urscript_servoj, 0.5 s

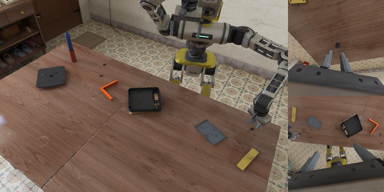R joints 141 19 -99 68 -46 115 -125, 392 -98 1252, 0 0 -100, 0 -100 0, 110. L joints 94 51 -115 82 -89 83 -20, 460 365 808, -17 20 -96, -78 -63 1, 25. Torso joints 351. Base. Camera 1328 -82 1748, -70 -15 -70, -22 97 1
servoj([2.4674, 0.3272, -1.7303, 1.1795, -0.8089, 2.0044, -2.1825]) # right
rq_move(0) # right
servoj([1.6418, 0.8852, -2.0017, 1.4386, -1.5598, 1.4541, -0.3487]) # left
rq_move(196) # left
set_torso([0.351])
set_base([0.000, 0.000, 0.0000])

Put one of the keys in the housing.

servoj([2.4682, 0.3262, -1.7299, 1.1776, -0.8087, 2.0055, -2.1829]) # right
servoj([1.6234, 0.8803, -2.0026, 1.4299, -1.5676, 1.4326, -0.3481]) # left
set_base([0.000, 0.000, 0.0005])
